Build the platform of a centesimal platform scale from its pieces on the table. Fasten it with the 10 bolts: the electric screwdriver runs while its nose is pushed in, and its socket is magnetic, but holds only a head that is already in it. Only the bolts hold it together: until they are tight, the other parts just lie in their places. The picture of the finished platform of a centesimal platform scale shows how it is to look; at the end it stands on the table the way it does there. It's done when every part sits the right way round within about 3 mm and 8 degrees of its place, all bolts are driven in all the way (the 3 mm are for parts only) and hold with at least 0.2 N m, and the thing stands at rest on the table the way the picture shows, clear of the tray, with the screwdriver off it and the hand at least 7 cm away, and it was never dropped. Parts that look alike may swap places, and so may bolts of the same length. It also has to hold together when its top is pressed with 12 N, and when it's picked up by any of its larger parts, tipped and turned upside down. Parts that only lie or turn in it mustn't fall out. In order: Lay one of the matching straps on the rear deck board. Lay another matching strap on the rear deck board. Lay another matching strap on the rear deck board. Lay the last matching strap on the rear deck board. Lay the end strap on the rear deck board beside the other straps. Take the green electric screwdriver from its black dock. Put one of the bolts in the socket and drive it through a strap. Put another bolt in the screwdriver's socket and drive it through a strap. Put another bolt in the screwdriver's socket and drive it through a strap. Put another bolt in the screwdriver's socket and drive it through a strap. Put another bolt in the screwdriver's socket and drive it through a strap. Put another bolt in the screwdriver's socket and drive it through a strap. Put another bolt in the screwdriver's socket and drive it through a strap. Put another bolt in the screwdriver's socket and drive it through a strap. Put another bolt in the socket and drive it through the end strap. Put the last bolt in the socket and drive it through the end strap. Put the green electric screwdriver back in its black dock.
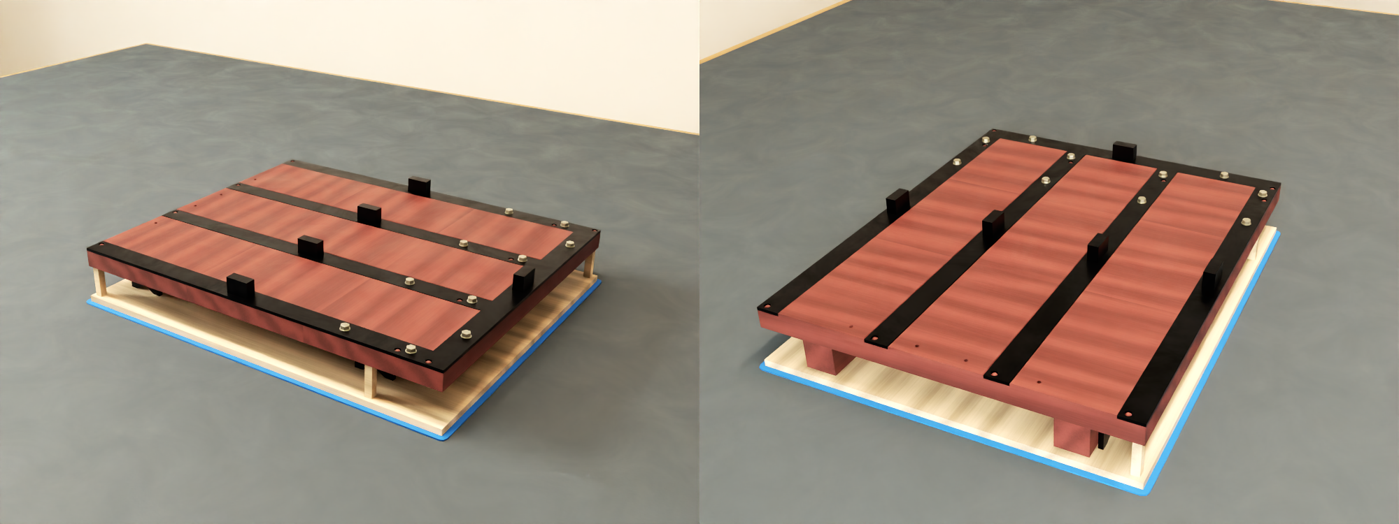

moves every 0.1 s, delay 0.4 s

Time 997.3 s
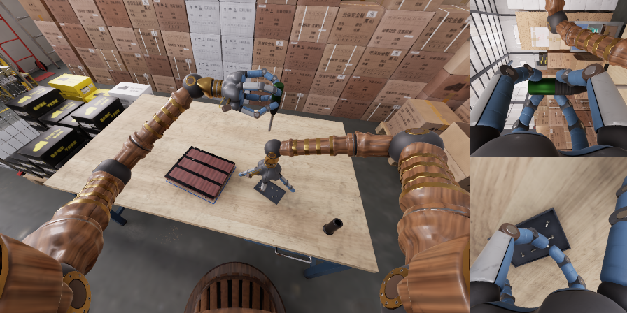C551 R541704369500600500534500594010t500485662i643500660m500514663r354500658e625589329 L533578380598501482486570430041t500532677i531501677m499471677r471499677e395622327 E500550

Lt497479489
R500500499 Lt497479489
Lt497479489
Lt497479489
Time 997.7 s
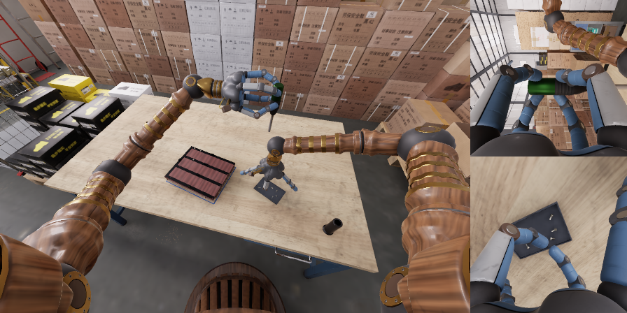C551 R542699369500600500534500594010t500485662i643500660m500514663r354500658e628585328 L533578380598501482486570430041t500532677i531501677m499471677r471499677e395622327 E500550

Lt497479489
Lt497479489
Lt497479489
Lt497479489
Lt497479489
Lt497479489
Lt497479489
Lt497479489
Lt497479489
Lt497479489
Lt497479489
Lt497479489
Lt497479489
Lt497479489
Lt497479489
Lt497479489
Lt497479489
Lt497479489
Lt497479489
Lt497479489
Lt497479489
Lt497479489
Lt497479489
Lt497479489
Lt497479489
Lt497479489
Lt497479489
Lt497479489
Lt497479489
Lt497479489
Lt497479489
Lt497479489
Lt497479489
Lt497479489
Lt497479489
Lt497479489
Lt497479489
Lt497479489
Lt497479489
Lt497479489
Lt497479489
R499500499 Lt497479489
R495507500500497500500 Lt497479489
R492513501501495500500 Lt497479489
R493516502501495500500e488509507 Lt497479489
R495516502500496500500 Lt497479489
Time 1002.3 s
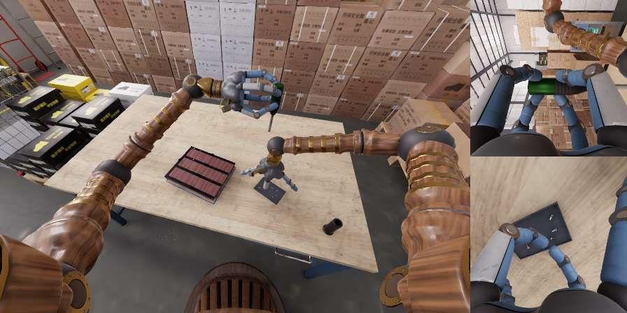C551 R542700369500600500534500594010t500485662i643500660m500514663r354500658e628585328 L533578380598501482486570430041t500532677i531501677m499471677r471499677e395622327 E500550

R496513500500497500500 Lt497479489
R499509499 Lt497479489
R500506499 Lt497479489
R500504499 Lt497479489
